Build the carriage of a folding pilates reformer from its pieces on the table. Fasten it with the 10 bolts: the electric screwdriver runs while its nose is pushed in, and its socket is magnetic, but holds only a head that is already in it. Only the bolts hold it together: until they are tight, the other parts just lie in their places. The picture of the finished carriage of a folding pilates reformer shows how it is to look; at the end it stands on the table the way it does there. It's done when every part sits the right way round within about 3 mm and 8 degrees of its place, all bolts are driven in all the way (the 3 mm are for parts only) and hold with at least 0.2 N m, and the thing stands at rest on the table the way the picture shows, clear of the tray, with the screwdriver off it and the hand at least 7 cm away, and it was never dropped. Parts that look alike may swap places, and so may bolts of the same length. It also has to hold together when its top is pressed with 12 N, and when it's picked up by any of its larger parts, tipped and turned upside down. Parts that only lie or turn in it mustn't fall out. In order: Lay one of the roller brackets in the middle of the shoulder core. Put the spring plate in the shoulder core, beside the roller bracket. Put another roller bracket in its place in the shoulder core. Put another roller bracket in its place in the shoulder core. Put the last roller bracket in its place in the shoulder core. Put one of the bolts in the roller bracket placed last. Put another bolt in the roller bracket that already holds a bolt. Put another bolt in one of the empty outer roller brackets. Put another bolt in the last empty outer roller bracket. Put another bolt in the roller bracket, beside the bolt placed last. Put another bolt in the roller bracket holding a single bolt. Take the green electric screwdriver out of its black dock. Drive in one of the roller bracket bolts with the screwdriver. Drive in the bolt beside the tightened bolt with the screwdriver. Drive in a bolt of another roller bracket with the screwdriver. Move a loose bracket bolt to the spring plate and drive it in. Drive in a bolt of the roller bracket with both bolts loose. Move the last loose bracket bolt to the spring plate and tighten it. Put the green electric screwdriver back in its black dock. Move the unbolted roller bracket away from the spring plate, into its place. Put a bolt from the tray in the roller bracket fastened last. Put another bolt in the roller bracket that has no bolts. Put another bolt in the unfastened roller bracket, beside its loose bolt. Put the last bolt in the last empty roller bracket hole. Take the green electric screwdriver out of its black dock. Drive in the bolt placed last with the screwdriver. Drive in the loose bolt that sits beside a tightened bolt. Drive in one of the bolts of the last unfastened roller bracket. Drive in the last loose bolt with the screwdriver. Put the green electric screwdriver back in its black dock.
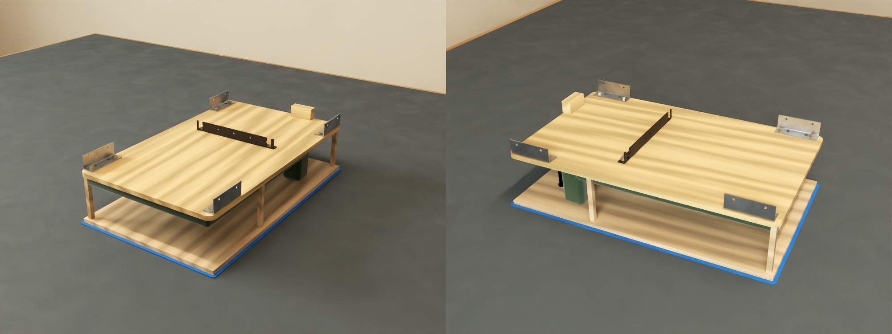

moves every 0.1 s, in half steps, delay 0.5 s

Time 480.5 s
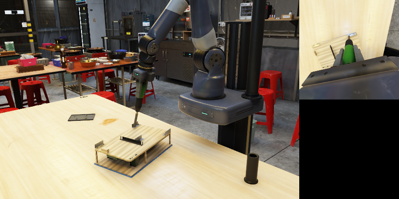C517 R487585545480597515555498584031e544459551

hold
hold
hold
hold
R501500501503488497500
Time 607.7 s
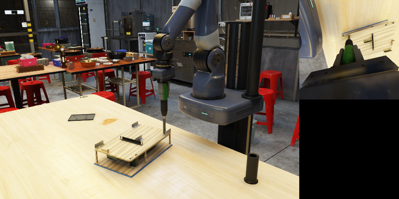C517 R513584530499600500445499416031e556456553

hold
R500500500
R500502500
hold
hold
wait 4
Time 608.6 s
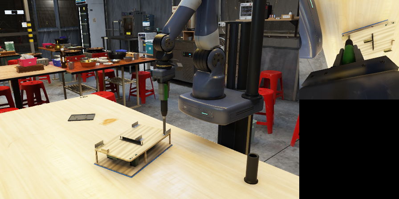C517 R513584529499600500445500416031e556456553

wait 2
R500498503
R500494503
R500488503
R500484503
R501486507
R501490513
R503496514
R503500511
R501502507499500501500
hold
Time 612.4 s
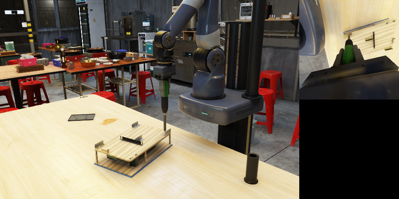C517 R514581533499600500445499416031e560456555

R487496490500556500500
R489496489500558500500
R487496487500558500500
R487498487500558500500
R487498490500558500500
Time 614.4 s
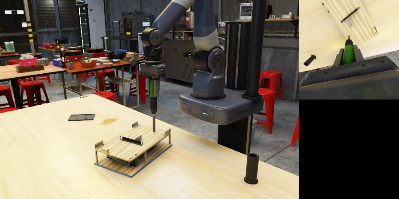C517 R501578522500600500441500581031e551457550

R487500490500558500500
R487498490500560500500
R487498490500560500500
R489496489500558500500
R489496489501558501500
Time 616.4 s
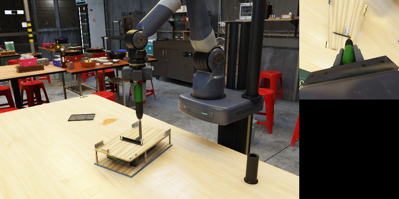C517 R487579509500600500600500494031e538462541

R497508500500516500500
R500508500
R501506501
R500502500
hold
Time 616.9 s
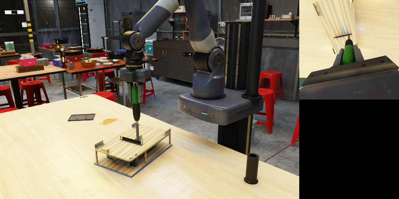C517 R484580506500600499586500450031e536463539

hold
hold
hold
hold
hold
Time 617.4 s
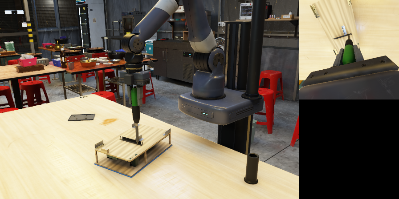C517 R484582506500600499584500446031e534464538

hold
hold
hold
hold
hold
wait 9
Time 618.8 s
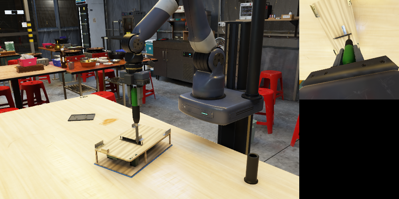C517 R484582506500600499584500446031e534464538

hold
hold
hold
hold
hold
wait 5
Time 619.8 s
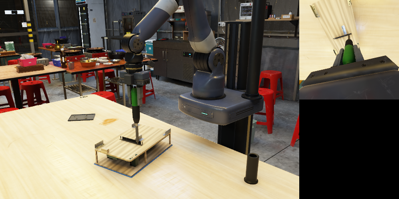C517 R484582506500600499584500446031e534464538

R503498500
R507498499
R511496500
R514496500
R513498499
R508500500
R504500501
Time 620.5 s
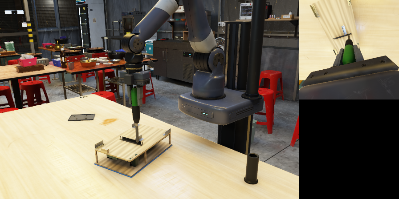C517 R484582505500600499584500446031e534464538

R503500503
hold
hold
hold
hold
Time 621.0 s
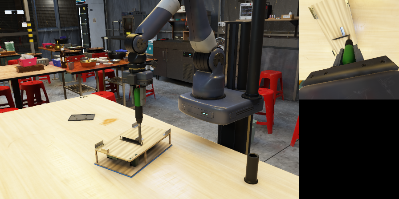C517 R487582505500600499584500446031e536463538

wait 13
R499498501
hold
hold
R501498501
hold
hold
hold
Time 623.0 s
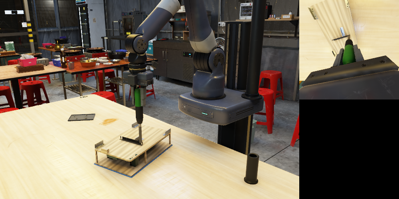C517 R487583505500600499584500446031e536463538

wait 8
R501502501
R501514501
R501516501
R501504501
R501500501
hold
hold
hold
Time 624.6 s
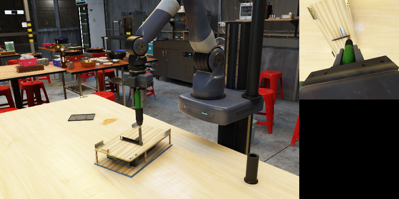C517 R487585505500600499584500446031e535464537

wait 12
R500504503
R500506503
hold
R501506501
hold
hold
R500506503
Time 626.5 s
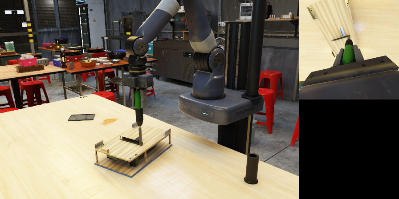C517 R487585505500600499584499446031e534464537

hold
hold
R499506501
R500506500
hold
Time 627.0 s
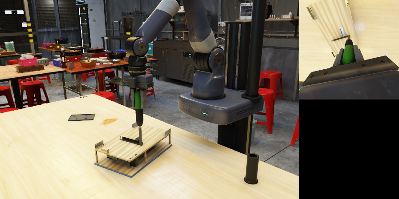C517 R487585505500600499584499446031e534464537

R501508501
R503508503
R501506504
hold
R499506504
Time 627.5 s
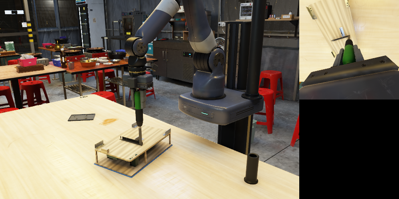C517 R487585505500600499584499446031e534464537

R499508501
hold
R500506500
R503506500
hold
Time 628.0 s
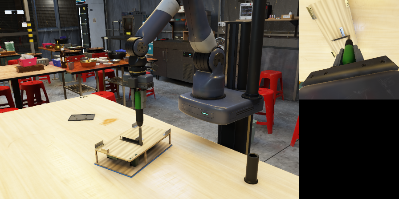C517 R487585505500600499584499446031e534464537

R501508501
R500508503
hold
hold
R500506503
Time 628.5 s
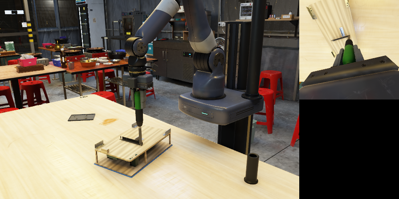C517 R487585505500600499584499446031e534464537

hold
hold
hold
R501508501
hold
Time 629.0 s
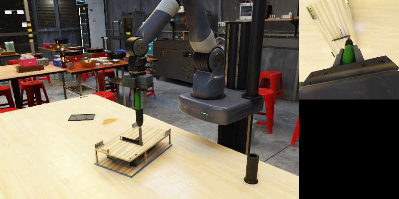C517 R487585505500600499584499446031e534464537

hold
R500506503
hold
R500508503
hold
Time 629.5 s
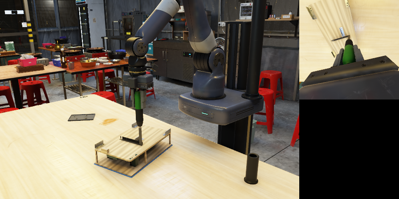C517 R487585505500600499584499446031e534464537

hold
hold
hold
hold
hold
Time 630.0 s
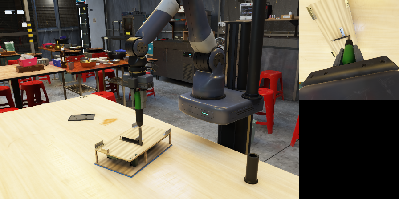C517 R487585505500600499584499446031e534464537

hold
hold
hold
hold
hold
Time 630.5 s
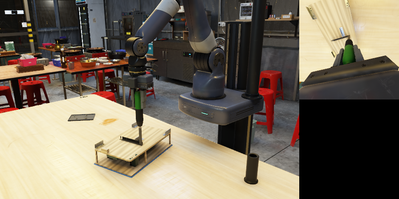C517 R487585505500600499584499446031e534464537

R500506503
hold
hold
hold
hold
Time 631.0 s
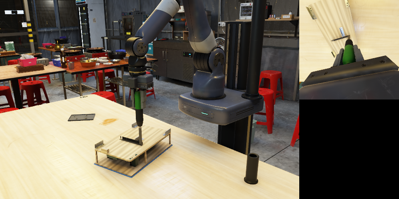C517 R487585505500600499584499446031e534464537

hold
R501508501
hold
hold
hold
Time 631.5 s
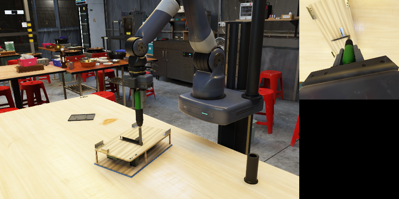C517 R487585505500600499584499446031e534464537

R503506503
R500506503
hold
R497508503
R499508501
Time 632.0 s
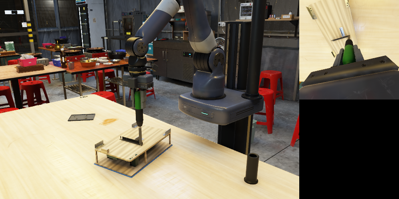C517 R487585505500600499584499446031e534464537

R500508500
hold
R503506500
R503508503
hold
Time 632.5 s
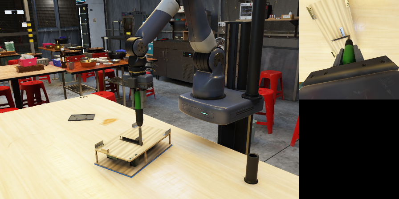C517 R487585505500600499584499446031e534464537

R500506506
R499508504
R497508503
R497506500
R499508499
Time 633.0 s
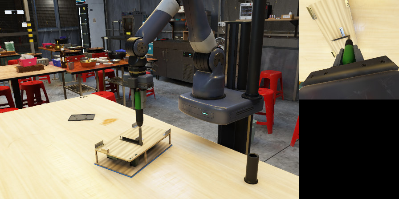C517 R487585505500600499584500446031e534464537

R503508500
hold
hold
R500506503
hold
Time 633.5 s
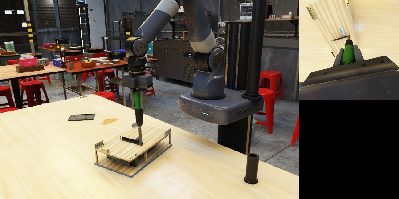C517 R487585505501600499584499446031e533464537

R500508503
hold
hold
hold
hold
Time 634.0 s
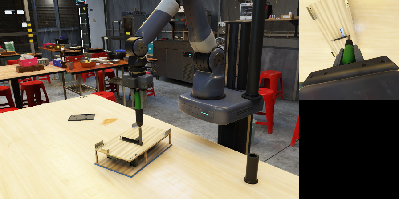C517 R487585505500600499584499446031e534464537

hold
hold
R501506501
hold
hold
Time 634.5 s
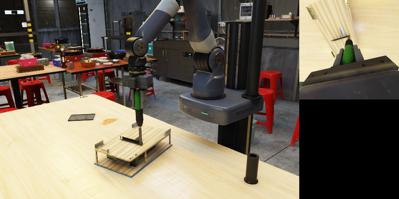C517 R487585505500600499584499446031e534464537

R500508503
hold
hold
hold
hold
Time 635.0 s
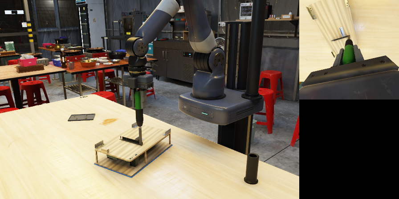C517 R487585505500600499584499446031e534464537

hold
R501506501
hold
hold
hold
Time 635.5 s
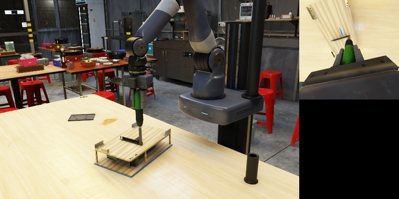C517 R487585505500600499584499446031e534464537

hold
R499508501
hold
hold
hold
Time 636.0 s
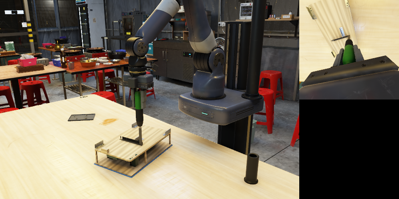C517 R487585505500600499584499446031e534464537

hold
R501506501
R500504503
R500500503
R501494501
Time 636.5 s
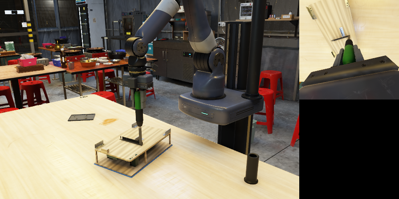C517 R487585505500600499584499446031e534464537

R503490503
R501488501
R497484503500502500500
R491486503501502501500
R484492504501502501500
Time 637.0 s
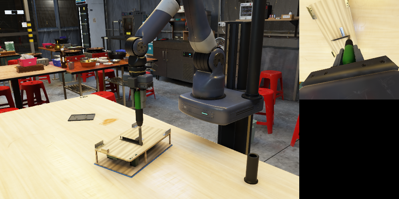C517 R487585505500600499584499446031e534464537

R484496504503502500500
R489498503
hold
R499498501
hold
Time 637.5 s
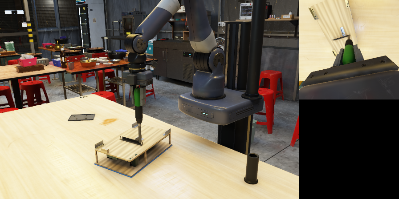C517 R486582506499600500583500445031e535463538

hold
hold
hold
hold
hold
hold
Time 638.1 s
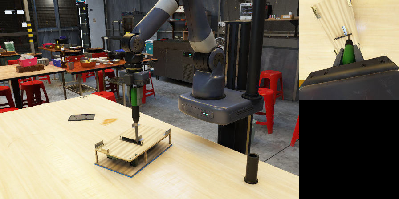C517 R484582506500600501583501444031e534464538

hold
hold
hold
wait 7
R501498501
R506498500
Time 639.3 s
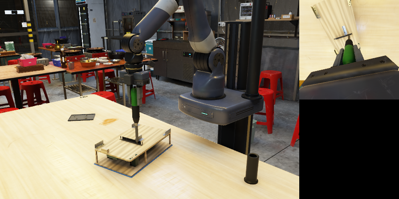C517 R484582506500600501583501444031e534464538

R511498497
R514496495
R514496495
R511498497
R507500502
R503502503
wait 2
R501498501
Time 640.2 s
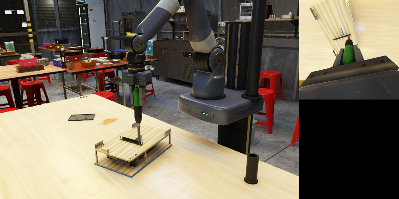C517 R486582505500600501583501444031e536463538

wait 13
R500498503
hold
hold
hold
hold
hold
hold
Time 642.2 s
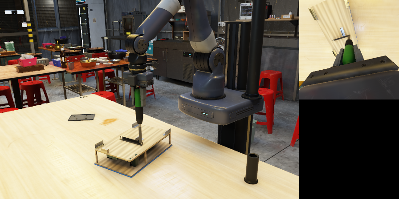C517 R487583505500600501583501444031e536463538

hold
hold
hold
hold
hold
hold
hold
hold
hold
R501498501
R503498500
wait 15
R500504503
R497514503
R497512503
hold
hold
hold
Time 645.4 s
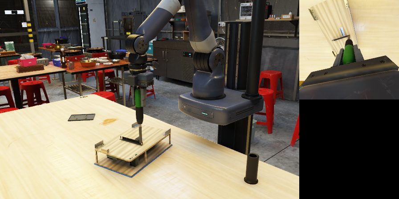C517 R487583505500600501583501444031e536463537

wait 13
R501500501
R501498501
R501496501
R500492500
R500488500
R500488500
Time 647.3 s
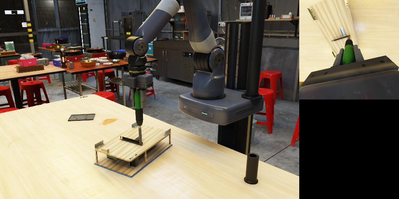C517 R487585505500600501583500444031e534464537

hold
R501496501
hold
hold
hold
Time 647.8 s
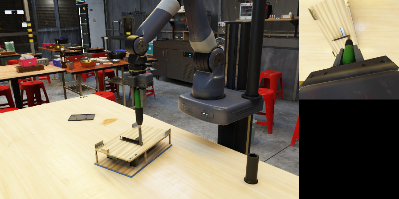C517 R487583505500600501583501444031e535464537

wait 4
R500496500
R499494499
R500496500
R501500501
hold
R501500501
hold
R500498503
